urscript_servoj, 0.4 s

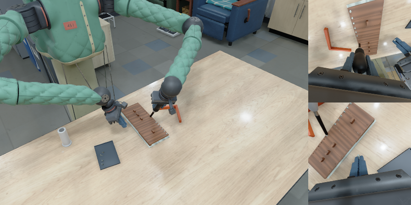R joints 93 40 -121 120 -122 44 46, 657 -66 834, 25 32 -91, 74 -67 -4, 2. L joints 78 32 -88 91 -77 102 30, 734 97 921, -49 4 -87, -45 -87 22, 32. Torso joints 709. Base. Camera 1422 -450 1693, -61 46 -65, 62 78 -2
servoj([1.6179, 0.7020, -2.1160, 2.1007, -2.1303, 0.7691, 0.8037]) # right
rq_move(251) # right
servoj([1.3586, 0.5590, -1.5435, 1.5879, -1.3391, 1.7799, 0.5323]) # left
rq_move(180) # left
set_torso([0.709])
set_base([0.000, 0.000, 0.0000])

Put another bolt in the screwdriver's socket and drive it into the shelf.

servoj([1.5886, 0.6814, -2.0995, 2.0969, -2.2031, 0.7659, 0.8284]) # right
rq_move(254) # right
servoj([1.3625, 0.5591, -1.5406, 1.5871, -1.3363, 1.7844, 0.5328]) # left
rq_move(255) # left
set_torso([0.717])
set_base([0.000, 0.000, -0.0002])
